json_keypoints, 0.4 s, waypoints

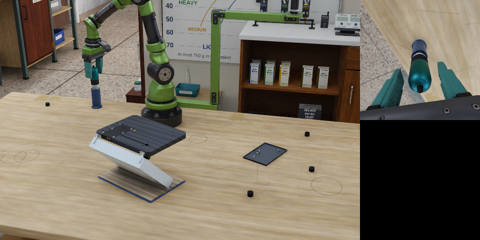R -82 -328 159, -2 -6 -100, 97 -25 0, 62. Camera 1824 575 840, -88 -24 -40, -26 97 -1
{"arm": {"points": [-80.6, -320.7, 278.6, -122.1, -318.0, 158.9, -42.6, -338.1, 158.9]}}

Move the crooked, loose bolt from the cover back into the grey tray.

{"arm": {"points": [-78.0, -319.0, 344.8, -119.6, -316.8, 225.0, -39.7, -335.6, 225.0]}}
